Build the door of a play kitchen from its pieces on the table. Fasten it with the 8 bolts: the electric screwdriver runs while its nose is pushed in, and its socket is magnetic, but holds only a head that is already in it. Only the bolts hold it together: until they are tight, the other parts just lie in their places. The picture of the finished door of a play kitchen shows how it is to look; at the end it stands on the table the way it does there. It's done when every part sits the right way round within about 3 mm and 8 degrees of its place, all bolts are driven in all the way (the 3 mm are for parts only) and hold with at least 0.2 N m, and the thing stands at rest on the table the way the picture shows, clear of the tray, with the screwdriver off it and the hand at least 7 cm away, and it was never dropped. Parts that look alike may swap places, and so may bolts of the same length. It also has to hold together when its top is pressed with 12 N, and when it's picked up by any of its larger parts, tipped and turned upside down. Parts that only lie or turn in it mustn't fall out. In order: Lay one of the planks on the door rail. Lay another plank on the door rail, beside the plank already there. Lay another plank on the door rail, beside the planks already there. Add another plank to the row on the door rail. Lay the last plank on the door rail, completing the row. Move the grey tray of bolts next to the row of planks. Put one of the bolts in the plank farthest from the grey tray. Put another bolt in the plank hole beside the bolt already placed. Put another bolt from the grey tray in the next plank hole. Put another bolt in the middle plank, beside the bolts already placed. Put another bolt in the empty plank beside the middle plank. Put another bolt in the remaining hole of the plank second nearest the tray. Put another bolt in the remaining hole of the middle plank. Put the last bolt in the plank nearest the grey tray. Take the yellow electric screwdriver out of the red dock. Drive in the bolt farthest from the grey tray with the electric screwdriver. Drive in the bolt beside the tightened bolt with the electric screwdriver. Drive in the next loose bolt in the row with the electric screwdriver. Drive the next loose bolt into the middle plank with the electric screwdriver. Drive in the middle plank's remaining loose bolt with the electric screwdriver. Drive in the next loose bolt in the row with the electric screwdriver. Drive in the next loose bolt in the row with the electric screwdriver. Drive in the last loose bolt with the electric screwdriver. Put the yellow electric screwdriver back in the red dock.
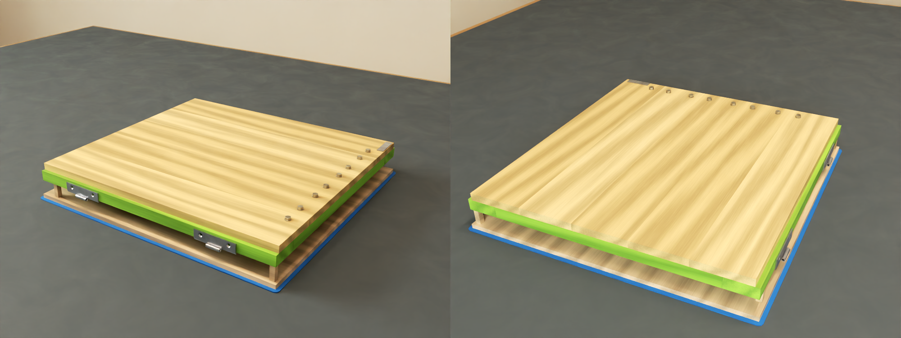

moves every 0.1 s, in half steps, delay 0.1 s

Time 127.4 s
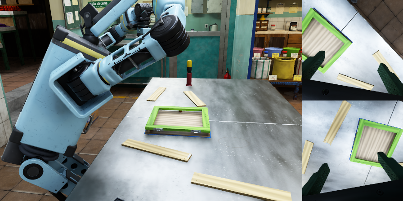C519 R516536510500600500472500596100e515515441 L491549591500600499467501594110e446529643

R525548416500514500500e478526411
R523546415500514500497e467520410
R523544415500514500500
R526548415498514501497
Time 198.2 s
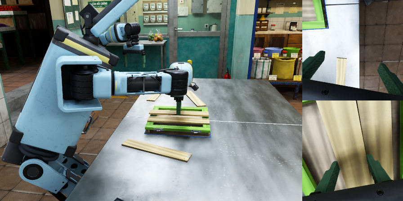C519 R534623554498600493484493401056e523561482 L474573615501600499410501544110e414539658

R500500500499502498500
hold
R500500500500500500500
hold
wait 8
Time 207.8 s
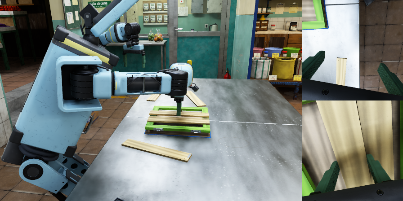C519 R534625554498600492484492402056e522562482 L474573615501600499410501544110e414539658

R502506499
R499504498
R499504498
hold
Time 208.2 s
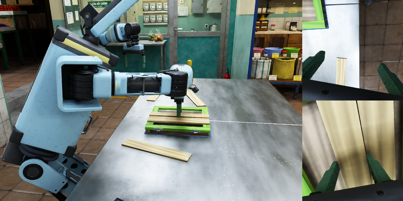C519 R534626553498600492484492402056e522562482 L474573615501600499410501544110e414539658

hold
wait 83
R502498499498502501500
R500496500
hold
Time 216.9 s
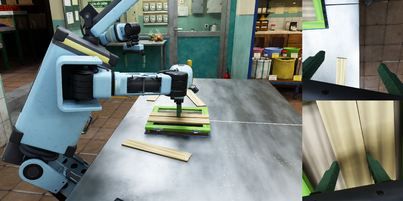C519 R535626553498600492483492402056e522562482 L474573615501600499410501544110e414539658

R500500500
hold
R500502500
R500502500
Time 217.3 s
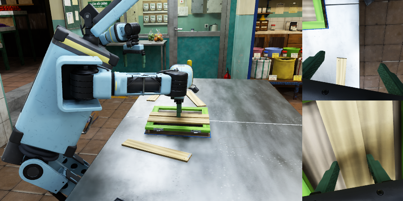C519 R535626553498600492483491402056e522562482 L474573615501600499410501544110e414539658

hold
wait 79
R500502500500502500514
R500502500500502500509
hold
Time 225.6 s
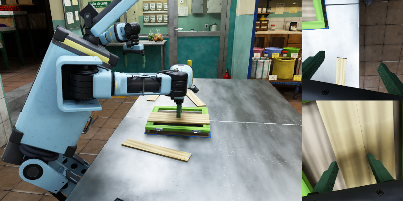C519 R534627553498600492482492402068e522562482 L474573615501600499410501544110e414539658

hold
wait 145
R500496500
R500492500
R500482500
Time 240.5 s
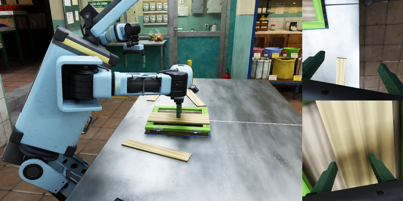C519 R534626553498600492482492402065e522562482 L474573615501600499410501544110e414539658

R500472497
R499460488500502500500
R496452475500506500500
R493448455502514499500
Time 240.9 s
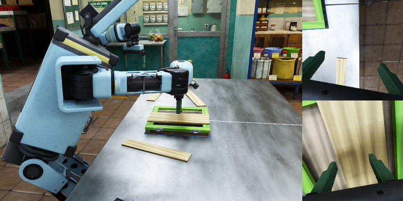C519 R534619551498600492481492402065e523559481 L474573615501600499410501544110e414539658

R490448437500518497500
R489448423500522497500
R489450416502524499500
R488452411502524499500
